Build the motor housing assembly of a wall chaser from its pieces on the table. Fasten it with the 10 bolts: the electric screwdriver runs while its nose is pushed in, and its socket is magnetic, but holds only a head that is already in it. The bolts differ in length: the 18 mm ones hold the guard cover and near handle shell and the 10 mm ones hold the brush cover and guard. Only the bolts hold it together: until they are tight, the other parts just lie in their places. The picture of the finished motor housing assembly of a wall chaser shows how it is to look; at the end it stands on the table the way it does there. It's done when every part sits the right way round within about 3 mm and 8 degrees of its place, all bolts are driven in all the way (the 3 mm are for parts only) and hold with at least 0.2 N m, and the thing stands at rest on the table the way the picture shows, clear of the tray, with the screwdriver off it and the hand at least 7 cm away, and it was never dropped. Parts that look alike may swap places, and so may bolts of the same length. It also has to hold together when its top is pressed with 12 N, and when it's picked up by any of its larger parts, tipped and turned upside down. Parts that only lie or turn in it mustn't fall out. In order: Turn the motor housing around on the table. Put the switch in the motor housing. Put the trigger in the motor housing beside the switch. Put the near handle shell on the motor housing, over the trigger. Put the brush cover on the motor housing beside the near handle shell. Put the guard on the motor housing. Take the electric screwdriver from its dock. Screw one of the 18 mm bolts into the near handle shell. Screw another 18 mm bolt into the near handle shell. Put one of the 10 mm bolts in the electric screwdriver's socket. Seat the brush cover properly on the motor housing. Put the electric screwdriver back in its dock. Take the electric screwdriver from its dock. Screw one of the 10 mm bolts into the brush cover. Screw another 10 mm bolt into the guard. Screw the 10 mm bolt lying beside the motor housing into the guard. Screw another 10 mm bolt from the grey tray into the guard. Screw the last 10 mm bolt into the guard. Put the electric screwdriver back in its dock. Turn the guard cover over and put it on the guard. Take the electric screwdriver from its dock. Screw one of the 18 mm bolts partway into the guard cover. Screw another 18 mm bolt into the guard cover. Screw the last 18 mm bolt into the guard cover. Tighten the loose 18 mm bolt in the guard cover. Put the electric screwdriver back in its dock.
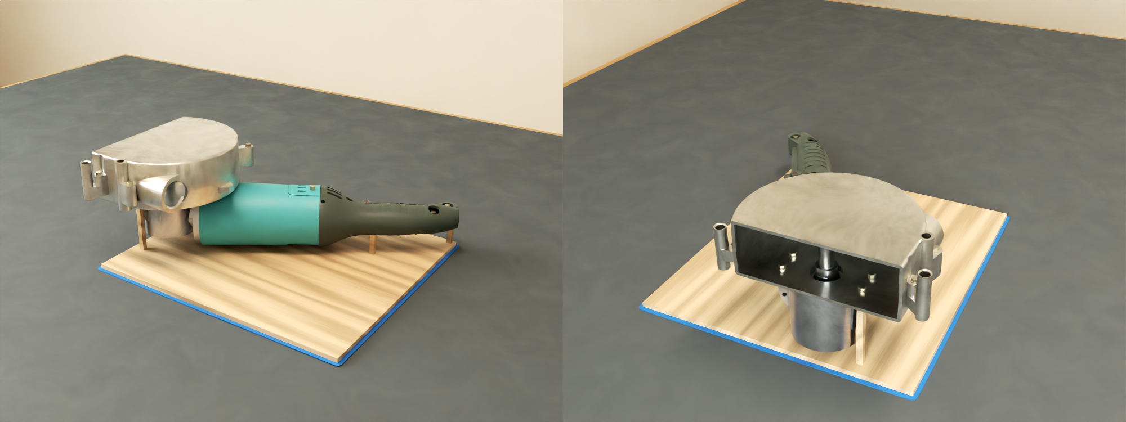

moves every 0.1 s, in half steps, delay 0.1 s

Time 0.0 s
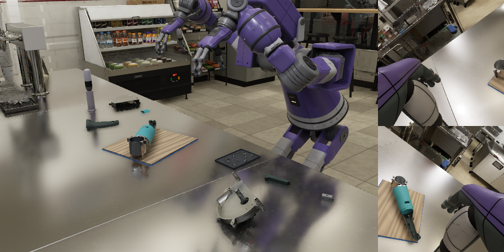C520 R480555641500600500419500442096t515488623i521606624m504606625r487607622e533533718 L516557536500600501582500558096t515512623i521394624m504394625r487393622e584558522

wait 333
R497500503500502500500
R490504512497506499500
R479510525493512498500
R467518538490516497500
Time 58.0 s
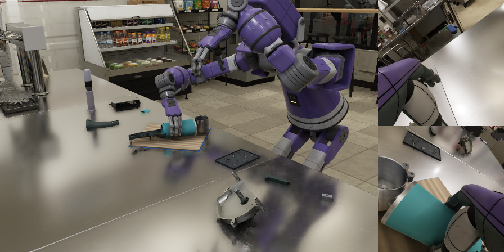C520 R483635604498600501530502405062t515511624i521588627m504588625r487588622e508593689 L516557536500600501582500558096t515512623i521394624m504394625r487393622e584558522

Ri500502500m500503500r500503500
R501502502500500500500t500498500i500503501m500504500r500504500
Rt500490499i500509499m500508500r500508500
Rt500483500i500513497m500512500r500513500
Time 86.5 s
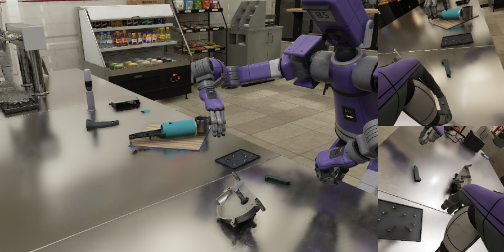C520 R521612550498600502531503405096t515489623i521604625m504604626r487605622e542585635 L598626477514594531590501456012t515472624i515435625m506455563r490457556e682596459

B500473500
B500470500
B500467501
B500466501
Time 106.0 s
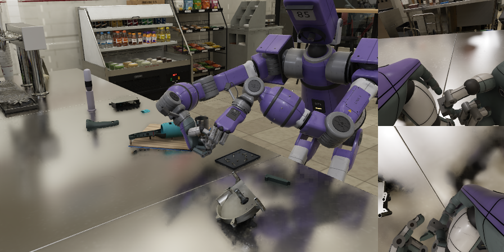C520 R519617520588508453491600500003t518534606i519558608m506545563r490543555e515591609 L518615518461591514545505589031t515485624i515422626m506457574r490460566e614603513

hold
hold
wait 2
R494500502 L504494499
R484498508 L512478498
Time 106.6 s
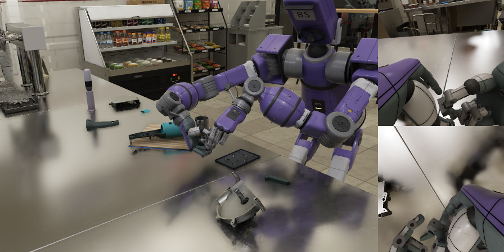C520 R519617520588508453491600500003t518533606i519558608m506545563r490543555e515591609 L518615518461591514545505589031t515485624i515422626m506457574r490460566e614603513

R473496520506502504500 L521462494
R463492539515508512500 L536448487499502498500e512478474
R450490557522514520500 L549446476499504496500e527460452
R442492568530518523500 L559456468495508493500e546444434
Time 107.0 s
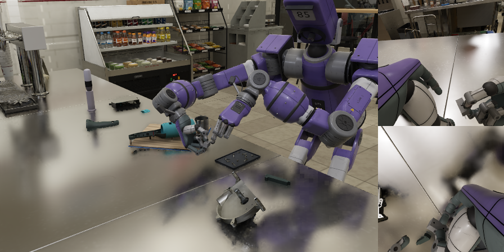C520 R512617526585517450485599508003t518533606i519558608m506545563r490543555e513587615 L524605516461591514546505589031t515485624i515422626m506457574r490460566e618598507

R436492577533520526500 L567470461495510491500e559438429
R436492581536522529500 L570476459496510489500e563452441
R436492581536522529500 L573480461495510487500
R432494576536520529500 L573480461494510489500
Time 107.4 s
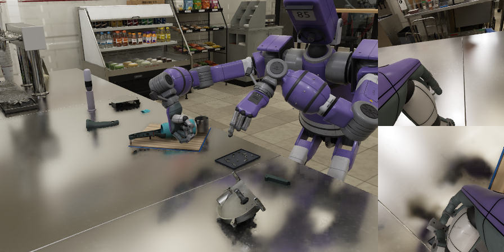C520 R498616543570546446469588535003t518533606i519558608m506545563r490543555e511579625 L539599508468594513552506585031t515485624i515422626m506457574r490460566e631589495

R429494575536520529500 L574480458494512489500
R431492574536522527500 L575478460496512489500
R433494572536522527500 L575474462496510489500e563476475
R433494572536520529500 L577476459493510488500
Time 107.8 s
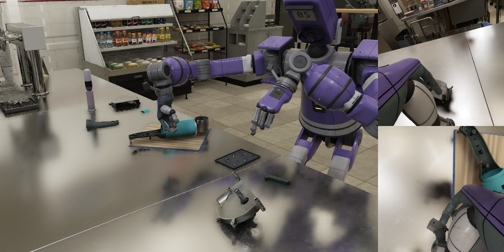C520 R483616557552570450461571559003t518533606i519558608m506545563r490543555e511575628 L553595500475596511558505581031t515485624i515422626m506457574r490460566e641587490

R432494570536520529500e498476501 L577476459493512488500
R427492569536522529500 L574476462494512489500
R427494569536522529500 L570476466494510489500
R429500573536522529500 L573478461496510489500
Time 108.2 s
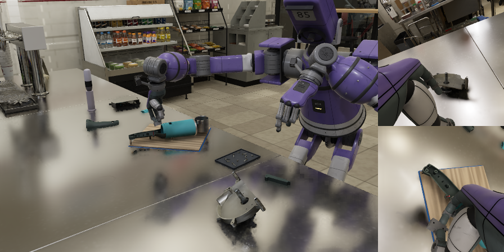C520 R467615573528589465460544580003t518533606i519558608m506545563r490543555e510570628 L570590492484598508565505576031t515485624i515422626m506457574r490460566e656582486

R436506568536520527500 L572478459496510489500
R441512564534520528500 L572476459494510489500
R453532553528516524500 L573474461494510489500
R479562529516508513500 L570476464494510489500e562476505
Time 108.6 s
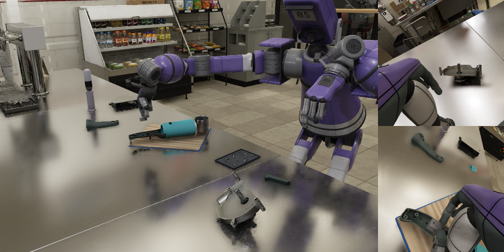C520 R452616590504599487468513594003t518533606i519558608m506545563r490543555e510570626 L587585483492600505571502570031t515485624i515422626m506457574r490460566e670579486

R495572508 L562480467495508491500
R501556502503500501500 L550484473497506492500
R502530499e501504497 L530490483498504494500
R502516499 L514494491
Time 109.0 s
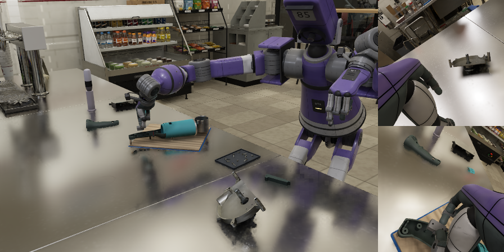C520 R449630594498600495471505596003t518533607i519557608m506545563r490543555e511575625 L601580476499600501576500565031t515485624i515422626m506457574r490460566e682574487

R500506500t501507496
R502506499i501493497
hold
hold
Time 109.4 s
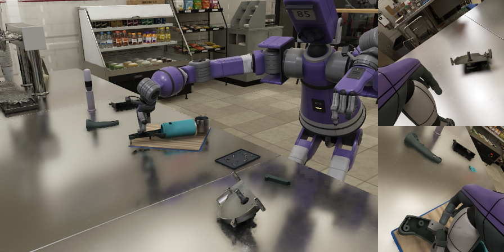C520 R449631594498600495471505596003t518533607i519557607m506545563r490543555e511575625 L602579475500600501576500565031t515485624i515422626m506457574r490460566e683574487

R500500500
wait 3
Rt500508495
hold
hold
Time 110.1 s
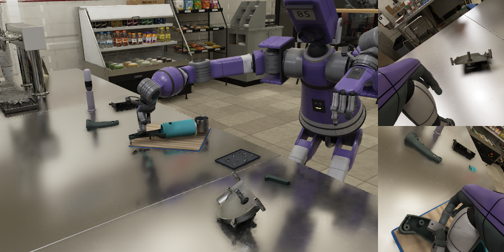C520 R449631594498600494471505596003t518533607i519557608m506545563r490543555e511575625 L602579475500600501576500565031t515485624i515422626m506457574r490460566e683574487

hold
hold
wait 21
R500500500496500501500
R499502503492500501500
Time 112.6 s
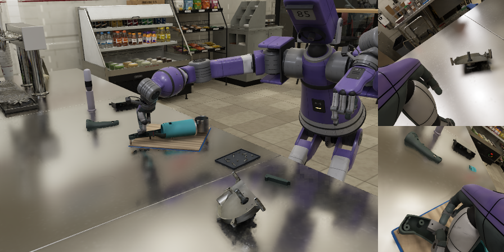C520 R449631594497600493471506596003t518533607i519557608m506545563r490543555e511575625 L602579475500600501576500565031t515485624i515422626m506457574r490460566e683574487

R499502504488502502500t501508495
R499502504486502503500
R501500502486500503500
R499500503486500503500
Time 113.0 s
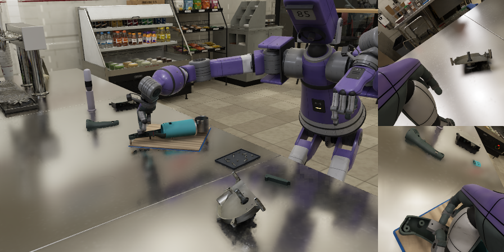C520 R449632594496599484472514595003t518533607i519557608m506545563r490543555e511575631 L602579475500600501576500565031t515485624i515422626m506457574r490460566e683574487

R499500504486502503500
R499502504484502502500i500493497
R501502504487500500500
R501502502
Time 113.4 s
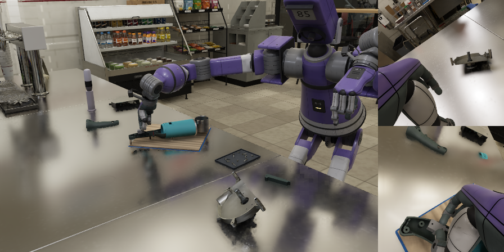C520 R449632595494596474472524593003t518533607i518557608m506545563r490543555e512575637 L602579475500600501576500565031t515485624i515422626m506457574r490460566e683574487

R500504500
R498504501 L500500500
R499504503
hold
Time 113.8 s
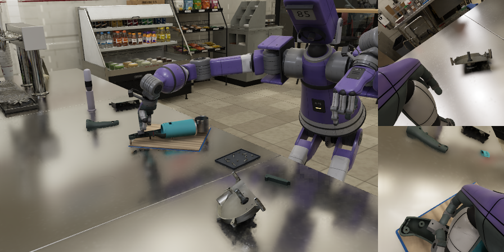C520 R449633595494596473472524593003t518533607i518557609m506545563r490543555e512575637 L602579475500600501576500565031t515485624i515422626m506457574r490460566e683574487

R498502501
R498504501
hold
hold
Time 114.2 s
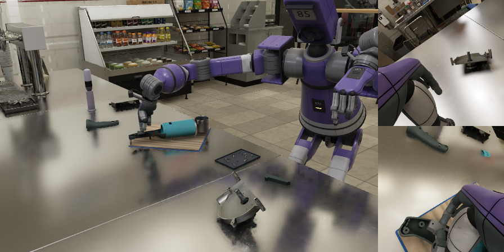C520 R448633595494596473472524593003t518534606i518558609m506545563r490543555e512575637 L602579475500600501576500565031t515485624i515422626m506457574r490460566e683574487

R500500500t501507496
hold
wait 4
Ri501493496
hold
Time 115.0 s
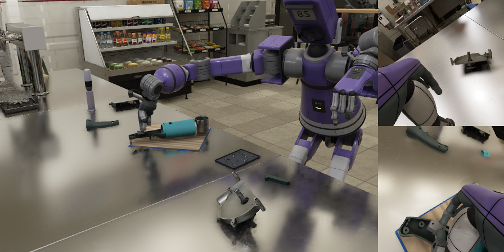C520 R448633595494596473472524593003t518534606i518558609m506545563r490543555e512575637 L602579475500600501576500565031t515485624i515422626m506457574r490460566e683574487

Rt500507496
hold
hold
hold
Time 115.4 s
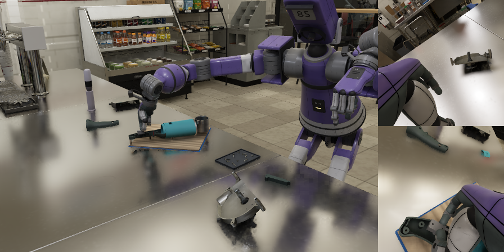C520 R448633595494596473472524593003t518534606i518558608m506545563r490543555e512575637 L602579475500600501576500565031t515485624i515422626m506457574r490460566e683574487

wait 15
R499502498
hold
hold
R499502498
R501502497
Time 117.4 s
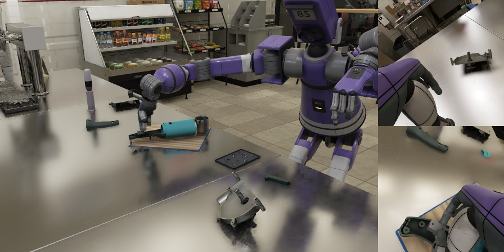C520 R448633595494596473472524593003t518534606i518558608m506545563r490543555e512576637 L602579475500600501576500565031t515485624i515422626m506457574r490460566e683574487

hold
R501500497
R501500497
hold
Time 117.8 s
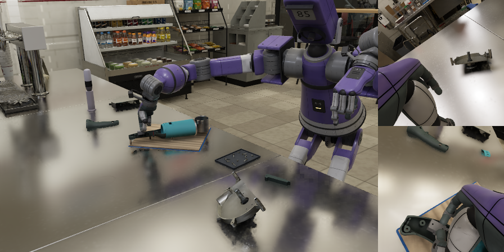C520 R449633594494596474472524593003t518534607i518558608m506545563r490543555e512576636 L602579475500600501576500565031t515485624i515422626m506457574r490460566e683574487

R501500497
hold
R499502498
hold
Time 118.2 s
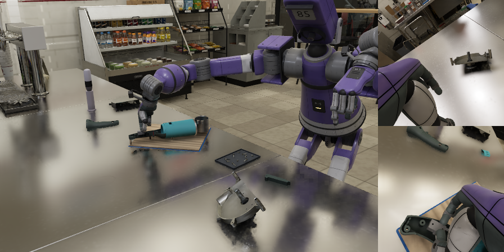C520 R449633594494596474472524593003t518534607i518558608m506545563r490543555e512576636 L602579475500600501576500565031t515485624i515422626m506457574r490460566e683574487

R500502500
hold
hold
hold
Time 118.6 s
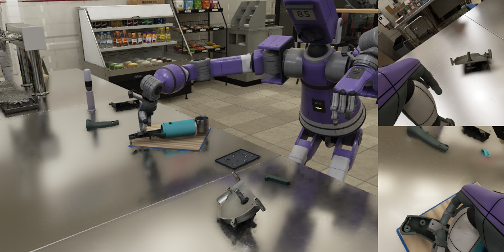C520 R449633594494596473472524593003t518534607i518558608m506545563r490543555e512576636 L602579475500600501576500565031t515485624i515422626m506457574r490460566e683574487

hold
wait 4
Re514576491
hold
hold
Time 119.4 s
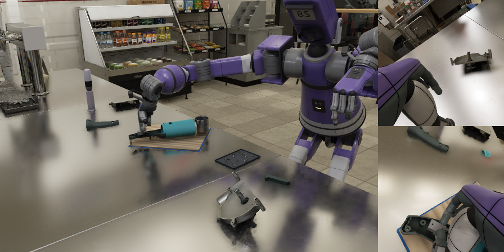C520 R448633594494596474471524593003t518534607i518558608m506545563r490543555e512579636 L602579475500600501576500565031t515485624i515422626m506457574r490460566e683574487

R499502504i502492496
hold
R500500500501500502500
hold
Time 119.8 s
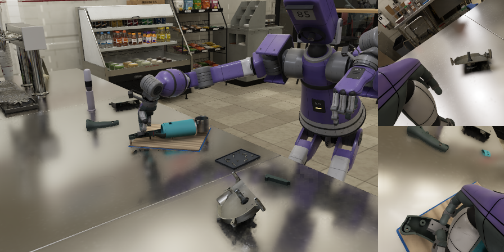C520 R449633594494596473472524593003t518534607i519558608m506545563r490543555e513585635 L602579475500600501576500565031t515485624i515422626m506457574r490460566e683574487

hold
hold
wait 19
R500502500499504504500
R500502500500504506500
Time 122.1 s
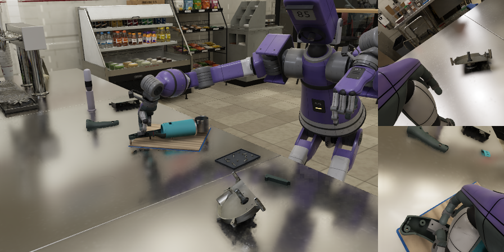C520 R449633594493596474472524593003t518534607i519558608m506545563r490543555e513585635 L602579475500600501576500565031t515485624i515422626m506457574r490460566e683574487

R500504500
hold
R499502498
hold
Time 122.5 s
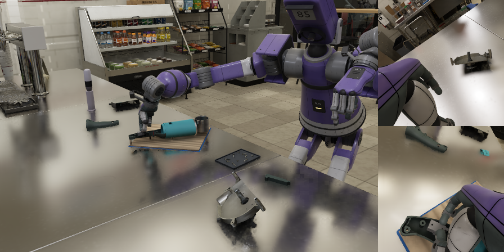C520 R449634594490596474473523594003t518534607i519558608m506545563r490543555e513586636 L602579475500600501576500565031t515485624i515422626m506457574r490460566e683574487

hold
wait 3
Rt500505497i500495498
Rt500502499i500498499
Rt500499500i500501500
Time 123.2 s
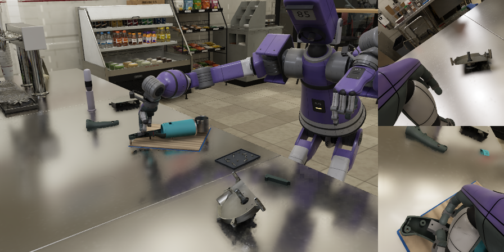C520 R448634594490596474473523594003t517534607i519558608m506545563r490543555e513586636 L602579475500600501576500565031t515485624i515422626m506457574r490460566e683574487

Rt500498500i500502500
Rt500497500i500503500
Rt500497500i500503500m500500501r500500501
Rt500497500i499506500m500499505r500498505
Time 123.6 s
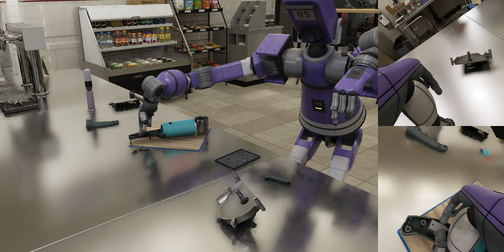C520 R448634594490596474473523594006t517532607i519560608m506545563r490543555e513586635 L602579475500600501576500565031t515485624i515422626m506457574r490460566e683574487

Rm500498507r500499505
Ri499503500m500499508r500499505
Rm500500506r500499505
Rr500499505
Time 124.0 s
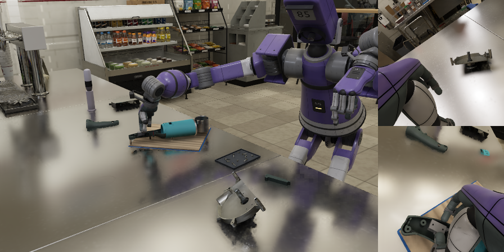C520 R448634594490596474473523594011t517529607i518565608m506543571r490541562e513586635 L602579475500600501576500565031t515485624i515422626m506457574r490460566e683574487

Rm500500502
hold
hold
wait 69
R501496502
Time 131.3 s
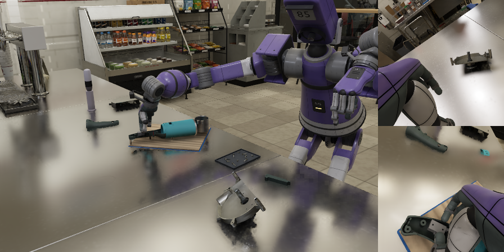C520 R448634594490596474473523594011t517529607i518565608m506543574r490540566e513586636 L602579475500600501576500565031t515485624i515422626m506457574r490460566e683574487

R504478505
R505456509
R503436508
R498424505
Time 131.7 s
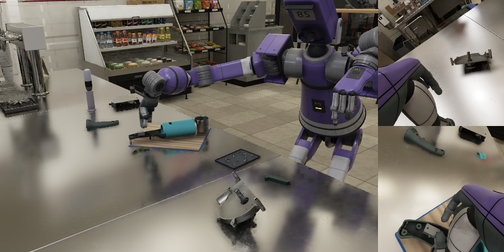C520 R449627595490596474473523594011t517529607i518565608m506543574r490540566e513584637 L602579475500600501576500565031t515485624i515422626m506457574r490460566e683574487

R497432503
R498448501
R500472500
hold
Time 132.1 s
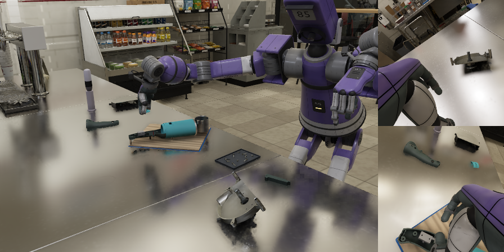C520 R449614596490596474473523593011t517529607i518565608m506543574r490540566e512580636 L602579475500600501576500565031t515485624i515422626m506457574r490460566e683574487

hold
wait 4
B499498500
B498493500
B497487500
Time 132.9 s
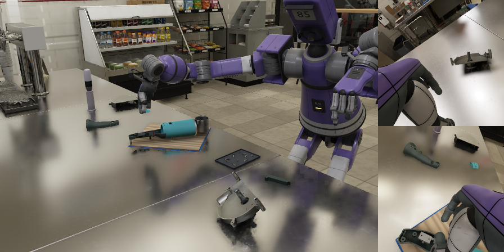C520 R449614596490596474473523594011t517529607i518565608m506543574r490540566e512579636 L602579475500600501576500565031t515485624i515422626m506457574r490460566e683574488

B495480500
B494475500
B493471500
B492468500
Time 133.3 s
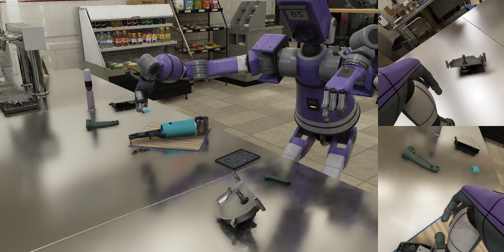C520 R443614604490596474473523594011t517529607i518565608m506543574r490540566e505579646 L596579483499600501576500565031t515485624i515422626m506457574r490460566e676574497

B491466500
B491465500
B491465500
B492468500
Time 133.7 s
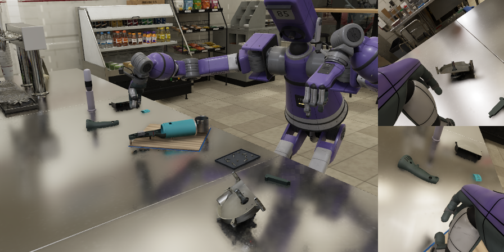C520 R434614617490596474473523594011t517529607i518565608m506543574r490540566e496579658 L587579496500600501576500565031t515485624i515422626m506457574r490460566e667574509

B492470500
B493474500
B494480500
B496486500
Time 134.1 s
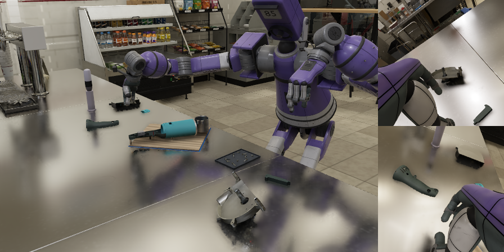C520 R427614626490596474473523593011t517529607i518565608m506543574r490540566e490579666 L580579506500600501576500565031t515485624i515422626m506457574r490460566e661574518

B498491500
hold
hold
hold
